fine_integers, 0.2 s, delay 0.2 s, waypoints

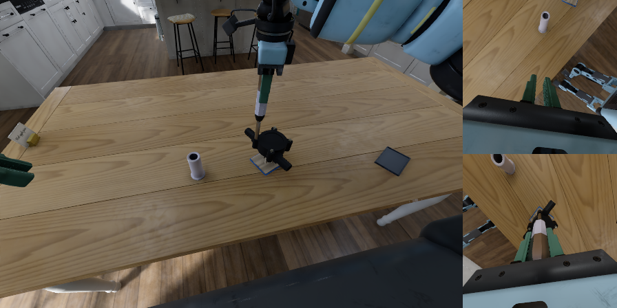R 567 -172 1026, 1 0 -100, 96 -29 1, 28. L 403 254 1051, 21 -37 -91, -87 -50 0, 15. Base. Head -12 50. Camera 204 -16 1258, 63 -13 -77, -21 -98 0
56719,-17221,102582,25161,18609,127,2753,40273,25358,105061,24867,-14327,5508,1517,0,0,0,-2069,8747

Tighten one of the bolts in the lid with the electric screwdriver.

56722,-17230,102282,25167,18779,120,46,40414,25423,104955,24865,-14325,5496,1517,-7,20,0,-1971,8783
